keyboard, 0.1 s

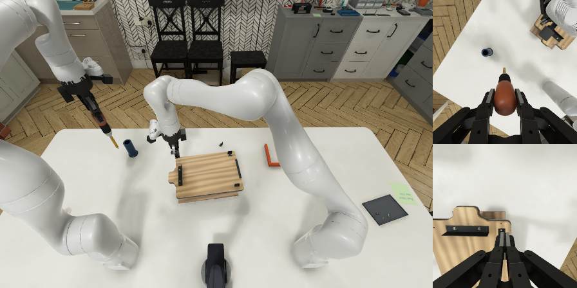R -173 674 511, 0 100 0, -16 0 99, 1. L -409 451 503, 0 100 -1, 68 -1 -74, 34. Camera 1581, 0 77 63, 100 0 0

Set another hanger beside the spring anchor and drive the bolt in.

R> f4 x1 L> x34
